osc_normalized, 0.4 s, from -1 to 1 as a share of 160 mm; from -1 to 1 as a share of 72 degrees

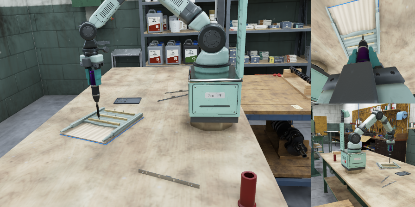R 519 35 969, 0 0 -100, 94 -35 0, 34. Camera 81 1213 1284, 13 -93 -33, -99 -12 -5

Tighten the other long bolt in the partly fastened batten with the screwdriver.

[-0.003, 0.010, -0.011, 0.000, 0.000, 0.000, 0.48]
